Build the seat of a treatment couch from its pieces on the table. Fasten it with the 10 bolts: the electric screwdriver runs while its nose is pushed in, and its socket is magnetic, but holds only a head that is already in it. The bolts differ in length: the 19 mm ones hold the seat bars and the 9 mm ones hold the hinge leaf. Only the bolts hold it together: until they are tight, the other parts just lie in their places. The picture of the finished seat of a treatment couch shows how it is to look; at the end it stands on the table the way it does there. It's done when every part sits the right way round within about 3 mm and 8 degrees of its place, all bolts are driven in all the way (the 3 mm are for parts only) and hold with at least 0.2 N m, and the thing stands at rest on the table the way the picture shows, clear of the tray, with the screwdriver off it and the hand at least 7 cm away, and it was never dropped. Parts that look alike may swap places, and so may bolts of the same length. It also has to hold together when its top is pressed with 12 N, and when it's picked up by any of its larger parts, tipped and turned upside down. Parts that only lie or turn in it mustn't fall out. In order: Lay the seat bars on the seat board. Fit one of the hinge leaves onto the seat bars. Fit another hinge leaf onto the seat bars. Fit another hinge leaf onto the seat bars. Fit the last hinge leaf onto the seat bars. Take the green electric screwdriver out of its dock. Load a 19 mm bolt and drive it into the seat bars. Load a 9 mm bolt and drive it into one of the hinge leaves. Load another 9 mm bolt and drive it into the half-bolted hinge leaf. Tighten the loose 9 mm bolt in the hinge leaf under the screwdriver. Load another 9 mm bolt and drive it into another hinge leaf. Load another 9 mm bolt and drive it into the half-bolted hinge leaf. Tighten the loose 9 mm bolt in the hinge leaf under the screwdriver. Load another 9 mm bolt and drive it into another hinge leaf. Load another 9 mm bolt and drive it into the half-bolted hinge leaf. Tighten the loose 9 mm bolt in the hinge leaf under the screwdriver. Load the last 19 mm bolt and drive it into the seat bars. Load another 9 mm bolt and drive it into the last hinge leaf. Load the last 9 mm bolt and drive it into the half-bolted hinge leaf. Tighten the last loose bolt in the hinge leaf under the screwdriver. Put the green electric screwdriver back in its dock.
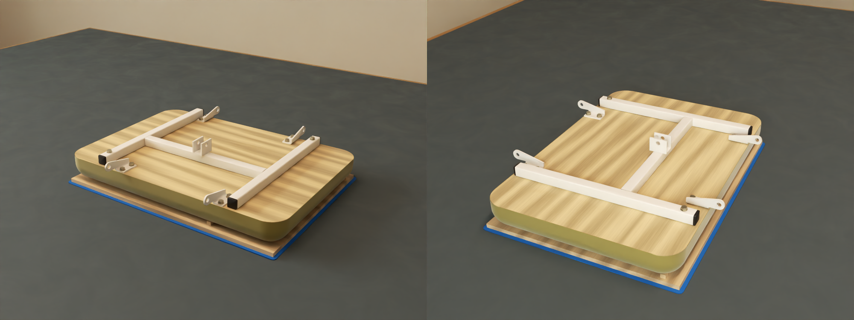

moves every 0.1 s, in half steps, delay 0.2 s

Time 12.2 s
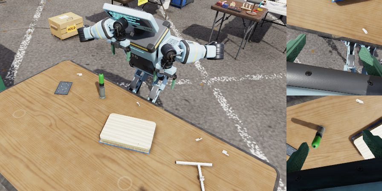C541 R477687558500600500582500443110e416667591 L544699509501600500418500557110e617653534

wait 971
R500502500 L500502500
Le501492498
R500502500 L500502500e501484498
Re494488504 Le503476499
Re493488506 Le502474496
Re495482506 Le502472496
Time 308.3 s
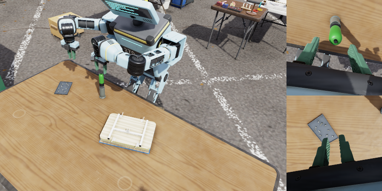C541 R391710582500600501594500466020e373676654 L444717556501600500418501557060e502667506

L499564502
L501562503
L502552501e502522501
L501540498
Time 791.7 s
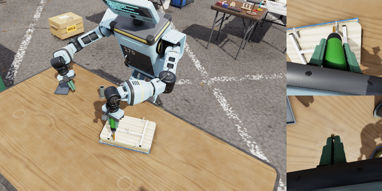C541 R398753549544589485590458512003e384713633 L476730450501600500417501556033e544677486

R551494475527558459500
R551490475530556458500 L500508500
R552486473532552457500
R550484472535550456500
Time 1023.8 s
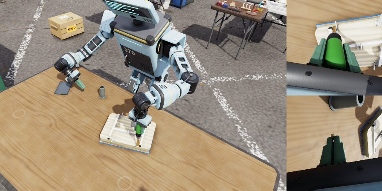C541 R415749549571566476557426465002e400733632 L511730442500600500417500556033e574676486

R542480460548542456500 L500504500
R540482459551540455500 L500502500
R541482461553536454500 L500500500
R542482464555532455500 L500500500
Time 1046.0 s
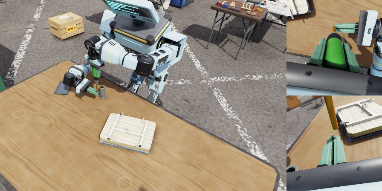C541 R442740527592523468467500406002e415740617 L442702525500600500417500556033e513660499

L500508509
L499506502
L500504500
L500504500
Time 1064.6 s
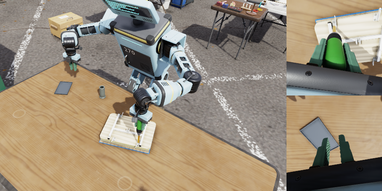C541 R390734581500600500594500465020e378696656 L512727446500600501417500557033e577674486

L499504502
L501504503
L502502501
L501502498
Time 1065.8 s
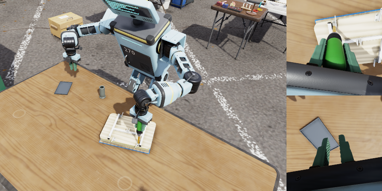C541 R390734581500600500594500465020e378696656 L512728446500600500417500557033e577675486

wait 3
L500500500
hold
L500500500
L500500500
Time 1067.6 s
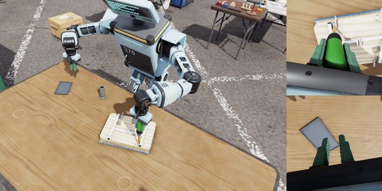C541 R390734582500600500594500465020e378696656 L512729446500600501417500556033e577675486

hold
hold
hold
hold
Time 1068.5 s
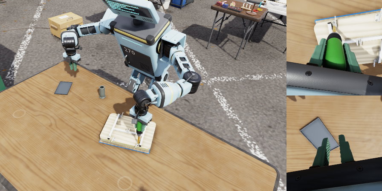C541 R390734582500600500594500465020e378696656 L512729446501600501417500556033e577675486

L497500497
hold
hold
hold
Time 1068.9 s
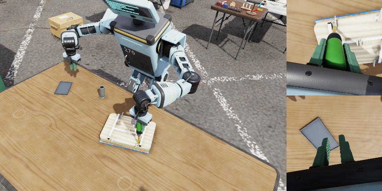C541 R390734582500600500594500465020e378696656 L512729446501600502417500557033e576675486

L499500497
hold
hold
hold
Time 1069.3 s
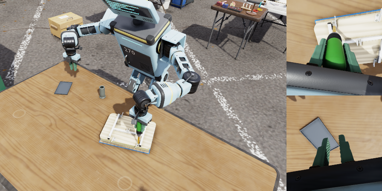C541 R390734582500600500594500465020e378696656 L512729445501600502417500556033e576675486

hold
hold
hold
hold
hold
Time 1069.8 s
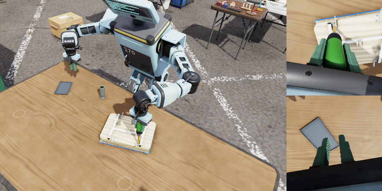C541 R390734582500600500594500465020e378696656 L512729445501600502417500556033e576675486

hold
hold
hold
hold
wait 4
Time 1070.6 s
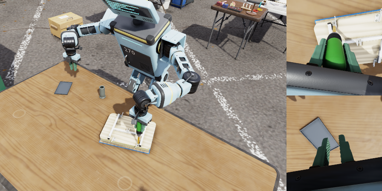C541 R390734582500600500594500465020e378696656 L512729445501600502417500556033e576675486

L502500501
L503502503
L503504503
L502508501
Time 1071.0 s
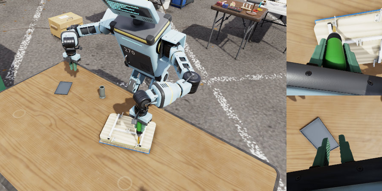C541 R390734582500600500594500465020e378696656 L512729446500600501417500556033e577675486

L500510500
L500510500
hold
hold
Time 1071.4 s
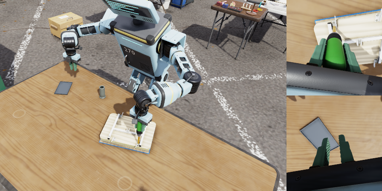C541 R390734582500600500594500465020e378696656 L512729446500600500417500556033e577676486

L500508500
hold
hold
L500508500
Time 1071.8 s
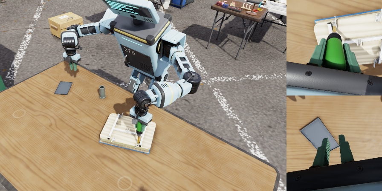C541 R390734582500600500594500465020e378696656 L512729446500600501417500556033e577676486

hold
hold
L501506498
hold
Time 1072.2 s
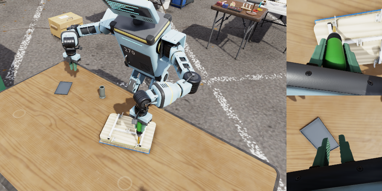C541 R390734582500600500594500465020e378696656 L512730446500600500417500556033e577676486

L501508498
hold
hold
hold
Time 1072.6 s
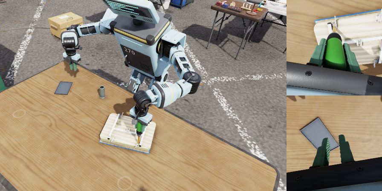C541 R390734582500600500594500465020e378696656 L512730446500600501417500556033e577676486

L500508500
hold
hold
hold
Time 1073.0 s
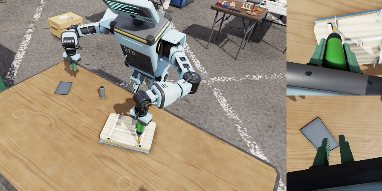C541 R390734582500600500594500465020e378696656 L512730446500600501417500556033e577676486

hold
hold
hold
L500508500
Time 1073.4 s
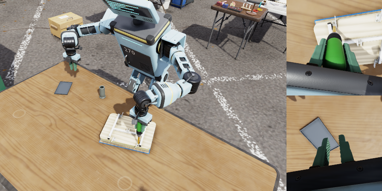C541 R390734582500600500594500465020e378696656 L512730446500600501417500556033e577676486

hold
L500508500
hold
hold
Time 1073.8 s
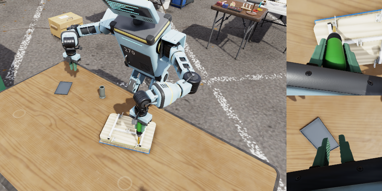C541 R390734582500600500594500465020e378696656 L512730446500600501417500556033e577676486

hold
L500508500
hold
hold
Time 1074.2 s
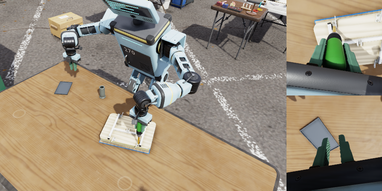C541 R390734582500600500594500465020e378696656 L512730446500600501417500556033e577676486

L500508500
hold
hold
hold
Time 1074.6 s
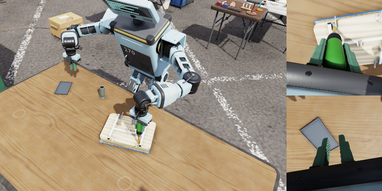C541 R390734582500600500594500465020e378696656 L512730446500600501417500556033e577676486

hold
hold
hold
hold
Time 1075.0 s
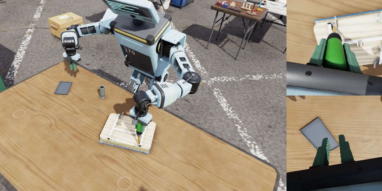C541 R390734582500600500594500465020e378696656 L512730446500600501417500556033e577676486

hold
hold
hold
L501506498
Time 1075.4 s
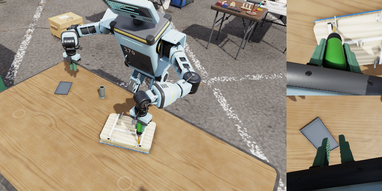C541 R390734582500600500594500465020e378696656 L512730446500600500417500556033e577676486

hold
L501502498
L501502498
L501500498
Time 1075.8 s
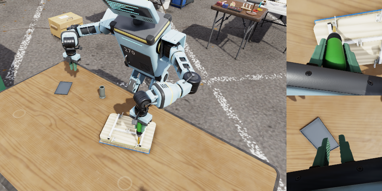C541 R390734582500600500594500465020e378696656 L512730446500600501417500556033e577676486

hold
hold
hold
hold
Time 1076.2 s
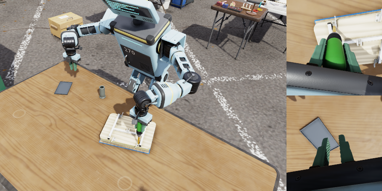C541 R390734582500600500594500465020e378696656 L512730446500600501417500556033e577676486

hold
hold
hold
hold
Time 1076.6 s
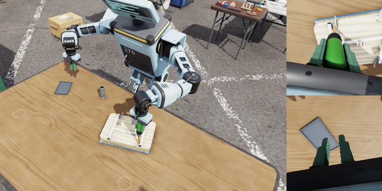C541 R390734582500600500594500465020e378696656 L512730446500600501417500556033e577676486

hold
hold
hold
L501498498
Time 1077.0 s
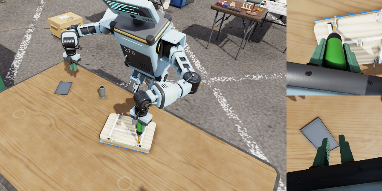C541 R390734582500600500594500465020e378696656 L512730446500600501417500556033e577676486

L501494498
L500490496
L498484490
L496484485
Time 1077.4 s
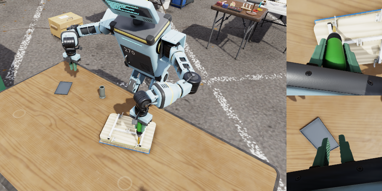C541 R390734581500600500594500465020e378696656 L512730446500600502417499556033e577676486

L495494482
L495504487
L498506490
L500508496
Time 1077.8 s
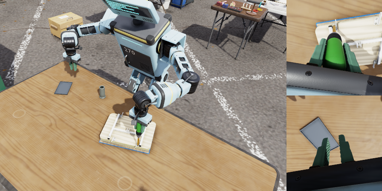C541 R390734581500600500594500465020e378696656 L511728442500600501418500557033e574675486

L500508500
L500512500
L501514498
hold
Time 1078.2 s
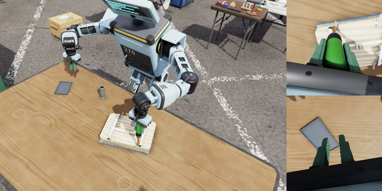C541 R390734582500600500594500465020e378696656 L511729442500600501417500556033e574676486

hold
L500508500
hold
L500508500
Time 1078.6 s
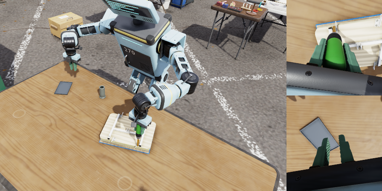C541 R390734582500600500594500465020e378696656 L511730442500600501417500556033e574676486

hold
L500508500e504496500
hold
hold
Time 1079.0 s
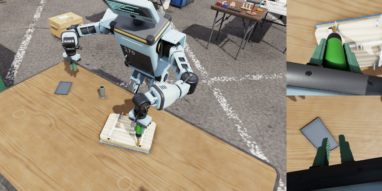C541 R390734582500600500594500465020e378696656 L511730442500600501417500556033e574676486

hold
hold
hold
hold
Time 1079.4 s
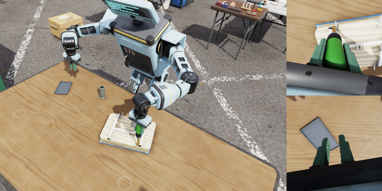C541 R390734582500600500594500465020e378696656 L511730442500600501417500556033e574675486

hold
hold
hold
hold
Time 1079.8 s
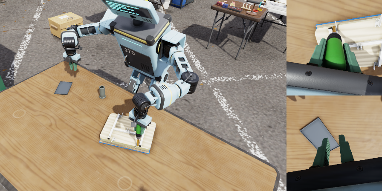C541 R390734582500600500594500465020e378697656 L511730442500600501417500556033e574675486

hold
hold
hold
hold
